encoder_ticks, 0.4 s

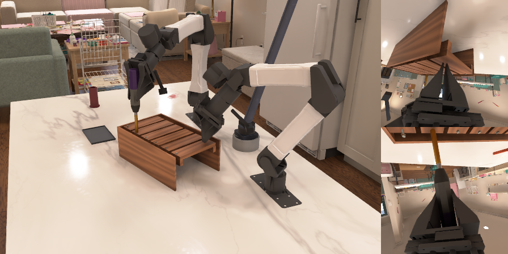R joints 38 -4 101 23 89 0, 407 -28 999, 68 54 -50, -62 78 0, 30. L joints 55 -34 133 46 107 23, 220 130 885, 56 -28 -78, 45 89 0, 5. Camera 699 1231 1443, -33 -86 -40, -93 36 0
2479,2000,3198,2309,3066,2044,30,2677,1665,3558,2568,3271,2309,5

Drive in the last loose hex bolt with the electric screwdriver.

2466,2000,3187,2317,3029,2023,20,2677,1665,3558,2568,3271,2309,5
